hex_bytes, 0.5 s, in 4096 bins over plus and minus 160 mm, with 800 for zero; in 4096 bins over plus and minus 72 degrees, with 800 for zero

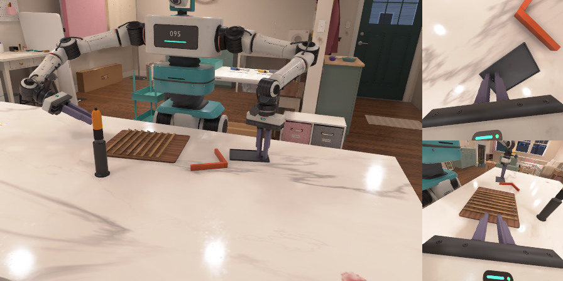R -459 398 1193, 90 44 -5, -6 0 -100, 25. L 209 480 1085, 2 100 4, -86 0 51, 13. Base. Camera 495, 1 37 93, 100 -4 0

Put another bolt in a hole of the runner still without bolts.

800800800800800800CEE80080480D800800800FF3800800800
